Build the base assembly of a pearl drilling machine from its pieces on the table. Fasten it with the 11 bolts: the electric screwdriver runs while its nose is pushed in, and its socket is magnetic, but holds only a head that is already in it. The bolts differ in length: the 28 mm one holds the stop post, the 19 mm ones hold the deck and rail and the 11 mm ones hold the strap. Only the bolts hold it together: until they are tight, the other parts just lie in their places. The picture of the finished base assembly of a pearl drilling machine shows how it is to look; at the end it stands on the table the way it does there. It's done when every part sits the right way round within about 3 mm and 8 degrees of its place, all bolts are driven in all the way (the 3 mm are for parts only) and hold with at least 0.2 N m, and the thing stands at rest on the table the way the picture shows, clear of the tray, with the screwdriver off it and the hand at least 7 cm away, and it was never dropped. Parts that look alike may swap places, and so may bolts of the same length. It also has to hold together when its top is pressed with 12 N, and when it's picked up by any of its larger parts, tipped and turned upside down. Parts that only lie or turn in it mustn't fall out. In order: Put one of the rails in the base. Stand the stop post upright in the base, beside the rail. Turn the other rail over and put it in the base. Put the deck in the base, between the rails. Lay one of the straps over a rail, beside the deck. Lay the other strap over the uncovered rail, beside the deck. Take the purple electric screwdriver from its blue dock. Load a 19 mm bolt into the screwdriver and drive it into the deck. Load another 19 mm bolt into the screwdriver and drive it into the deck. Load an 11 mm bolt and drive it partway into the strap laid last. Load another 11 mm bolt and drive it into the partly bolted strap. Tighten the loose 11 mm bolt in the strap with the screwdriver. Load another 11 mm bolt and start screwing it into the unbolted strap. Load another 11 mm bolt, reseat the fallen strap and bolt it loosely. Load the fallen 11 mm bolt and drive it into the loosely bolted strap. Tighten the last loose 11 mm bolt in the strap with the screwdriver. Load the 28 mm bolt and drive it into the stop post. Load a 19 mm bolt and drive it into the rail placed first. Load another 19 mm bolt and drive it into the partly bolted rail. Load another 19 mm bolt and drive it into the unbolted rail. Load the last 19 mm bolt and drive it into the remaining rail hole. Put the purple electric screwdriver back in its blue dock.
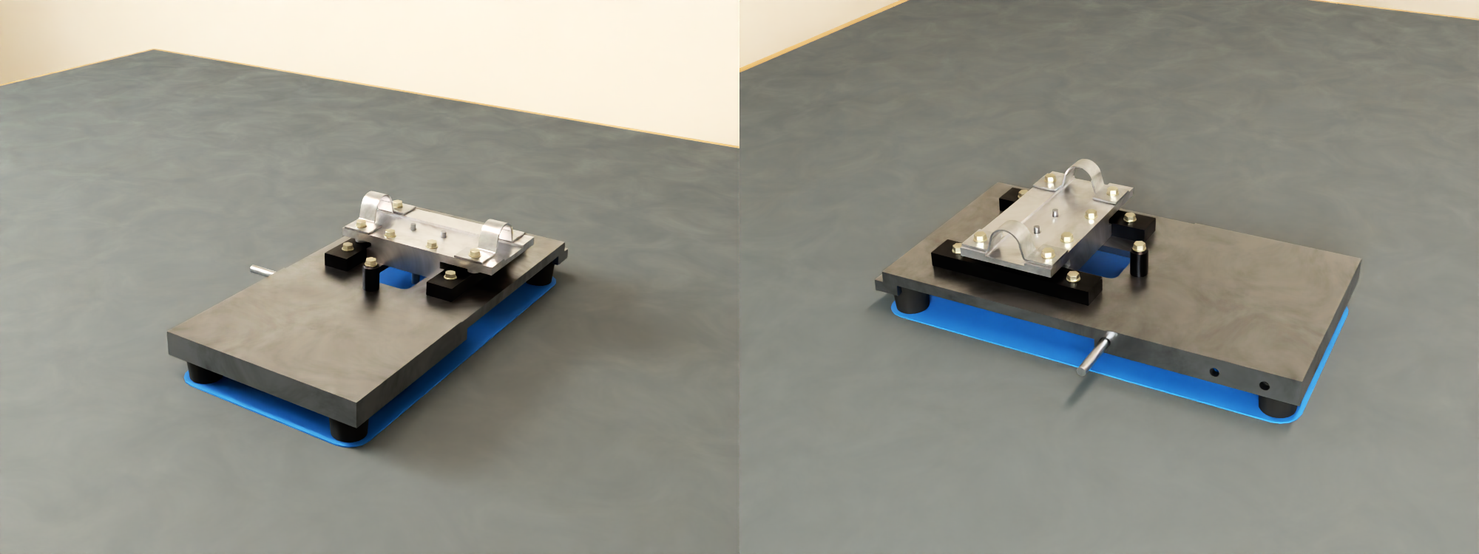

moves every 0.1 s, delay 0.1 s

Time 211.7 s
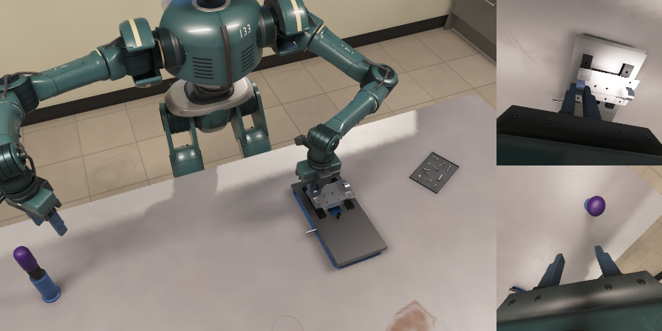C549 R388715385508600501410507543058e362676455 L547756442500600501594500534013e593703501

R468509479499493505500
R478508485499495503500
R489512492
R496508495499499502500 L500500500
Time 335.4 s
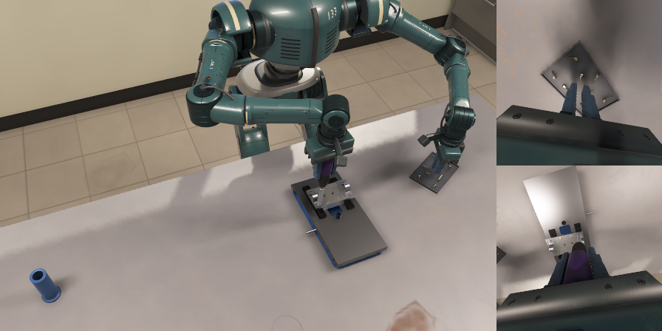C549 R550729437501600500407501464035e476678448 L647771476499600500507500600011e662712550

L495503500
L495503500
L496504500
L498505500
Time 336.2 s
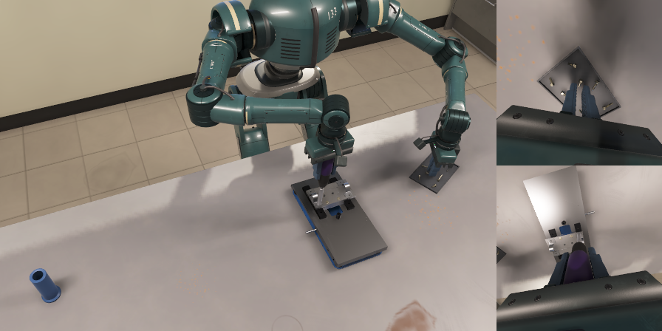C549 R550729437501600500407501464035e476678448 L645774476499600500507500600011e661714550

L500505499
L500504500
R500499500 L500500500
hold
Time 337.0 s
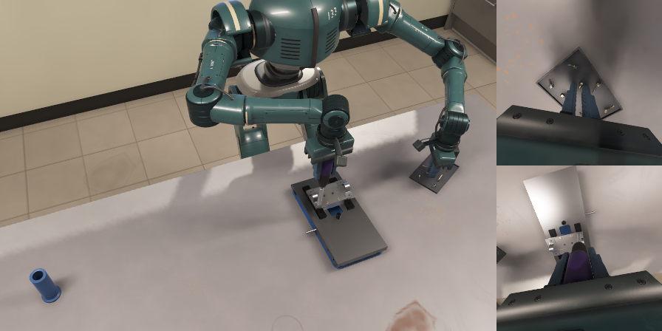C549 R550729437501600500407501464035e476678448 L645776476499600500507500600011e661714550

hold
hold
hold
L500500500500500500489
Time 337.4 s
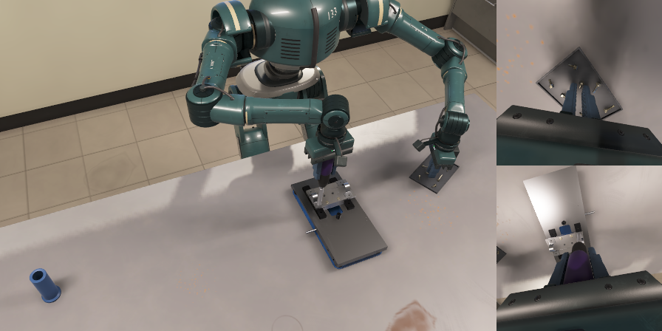C549 R550729437501600500407501464035e476678448 L645776476499600500507500600011e661714550

hold
hold
hold
hold
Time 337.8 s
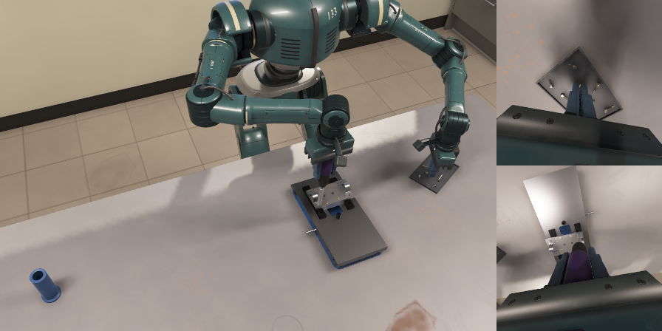C549 R550729437501600500407501464035e476678448 L645776476499600500507500600003e661714550

hold
hold
hold
hold
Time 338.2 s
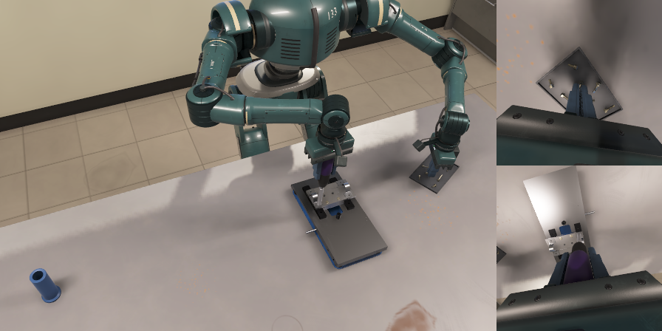C549 R550729436501600500407501464035e476678448 L645776476499600500507500600003e661714550

hold
hold
hold
hold
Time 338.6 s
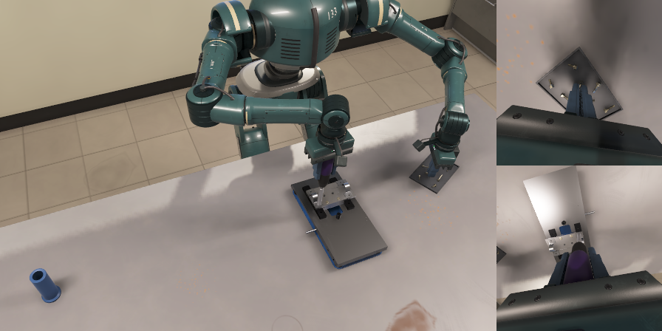C549 R550729436501600500407501464035e476678448 L645776476499600500507500600003e661714550

hold
hold
hold
R500498500
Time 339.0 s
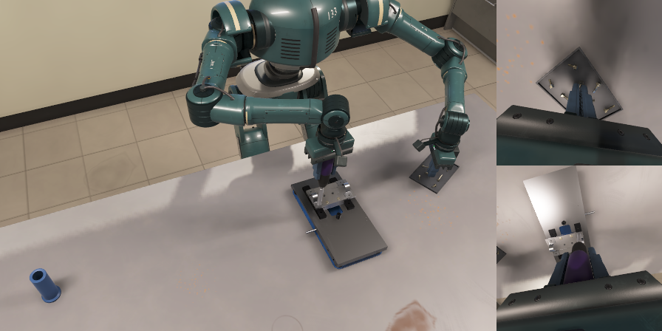C549 R550729437501600500407501464035e476678448 L645776476499600500507500600003e661714550

R500491500 L501495500
R501483500 L500490500500500501500
R505475503 L494485499498498505500
R511471507 L486482497496496510500
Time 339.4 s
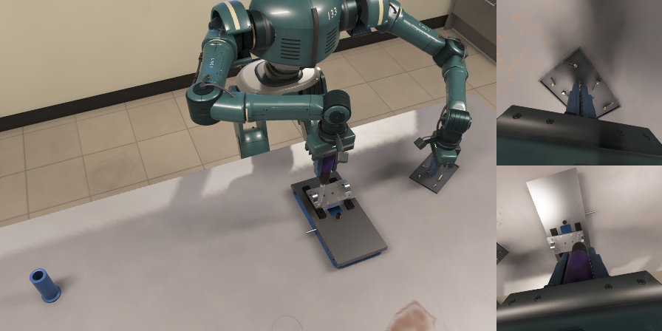C549 R550724437501600500407501464035e476677448 L644773476498600499506501600003e661713550

R520469513 L475478494494494518500
R529468517 L464475491492491526500
R534471520 L455473490491489532500
R536475523 L451473489490489536500
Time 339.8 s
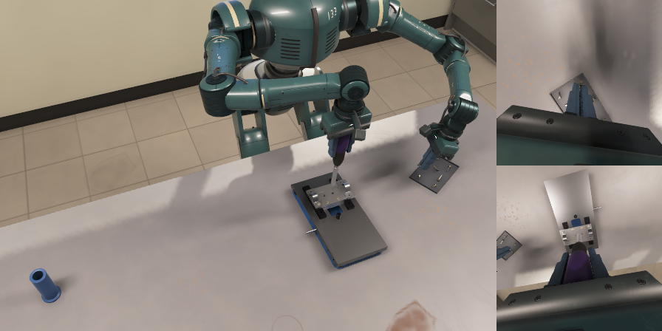C549 R560711443500600500407500464035e485670448 L632763473469594488493511599003e662713553

R538478523 L448474488491490538500
R538480523 L447475487493490539500
R536486521 L448478487494492538500
R532492519 L452481487495493536500
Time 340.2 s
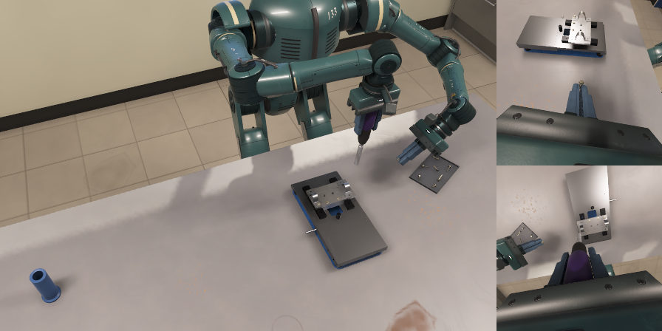C549 R576702453500600500407500464035e501664451 L609751468427562470471511595003e660719558

R525499514 L458484487496495531500
R517504510 L464487488497496524500
R508508506 L470491490499498516500
R503508503 L476495492499499509500
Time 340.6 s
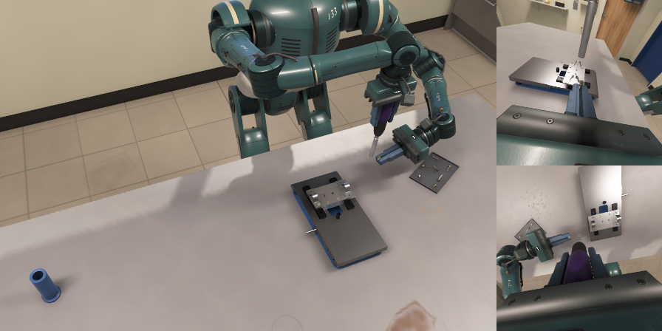C549 R586703458500600500407500464035e512663455 L592745463411525462462502592003e651731558

L482498494499500504500
R500501500 L487499495
L494500497500500500500
L498500500
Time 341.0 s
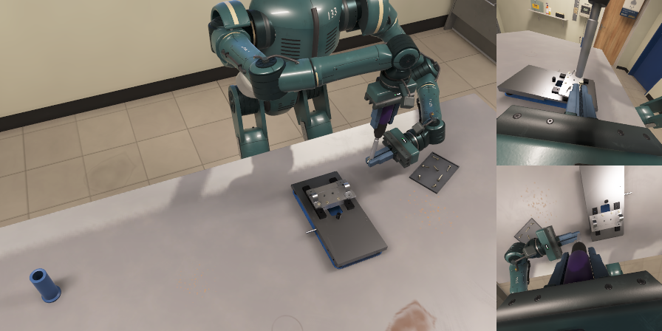C549 R586705459500600500407500464035e513664455 L585744460410520462461500592003e647735555

hold
hold
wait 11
R498499503
R497501505
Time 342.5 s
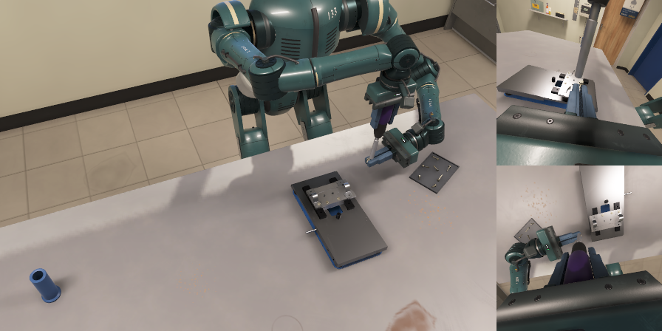C549 R586705459500600500407500464035e513664455 L585744460410520462461500592003e647735555

R498503504
R499504502
R499504501
R499504500
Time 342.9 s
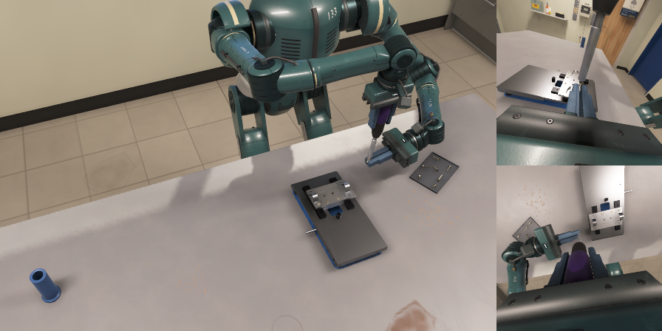C549 R585706460500600500407500464035e512665454 L585744460410520462461500592003e647735555

R500504500
R500503501
R500504501
R499504500
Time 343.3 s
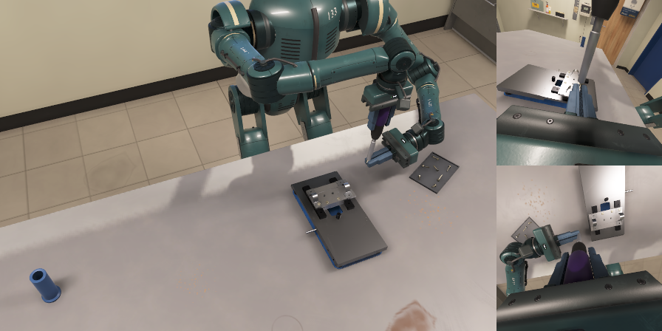C549 R585708460500600500407500464035e512666454 L585744460410520462461500592003e647735555

R499504500
R499504500
R500505501
R500505501
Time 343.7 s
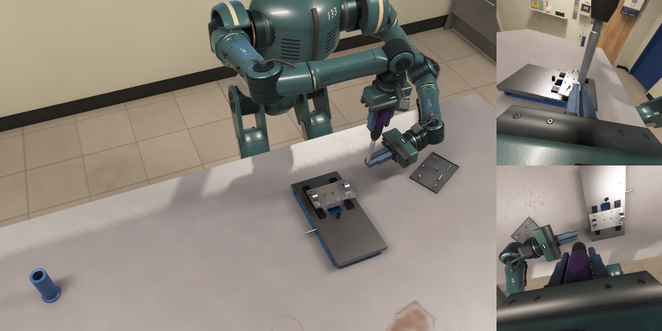C549 R585708460501600500407500464035e511666454 L585744460410521462461500592003e647735555

R500505501
R499505500
R498505500
hold
